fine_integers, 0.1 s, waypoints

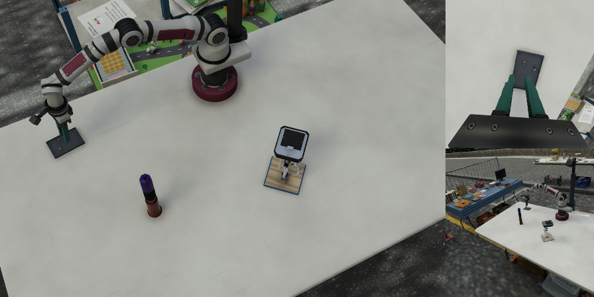R 17 -572 71, 3 -13 -99, -97 -24 0, 22. Camera 1059 -482 1519, -45 22 -87, 45 90 -1
1680,-57208,7131,24017,-18798,1649,2229

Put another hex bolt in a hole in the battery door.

1162,-58993,5566,23690,-19013,1806,2229
